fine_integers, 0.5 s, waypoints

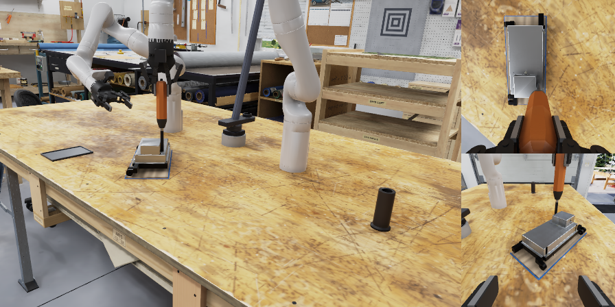R 349 -285 910, -4 92 -39, 100 5 0, 85. L 403 41 1027, 0 0 -100, -75 66 0, 32. Camera 1137 976 1203, -72 -62 -31, -67 74 5
34920,-28536,91001,-14594,-15307,-9635,8540,40307,4078,102750,-12873,28642,-41,3220

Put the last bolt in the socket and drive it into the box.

34918,-28545,91000,-14595,-15305,-9634,8540,40282,4111,102275,-12824,28670,-57,41
